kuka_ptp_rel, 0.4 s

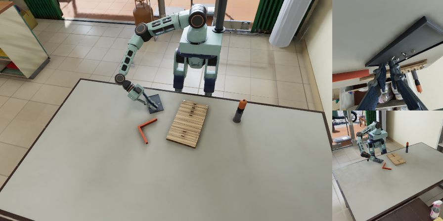R joints 84 103 68 71 -34 72 -108, 469 -207 24, 23 81 -54, -96 28 0, 11. Torso joints 398. Base. Camera 1201 130 1025, -57 -20 -80, -23 97 -8

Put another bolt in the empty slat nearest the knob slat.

PTP_REL {A1 0.10, A2 -0.06, A3 -0.02, A4 0.23, A5 -0.10, A6 -0.25, A7 -0.09}
GRIP(0.0)
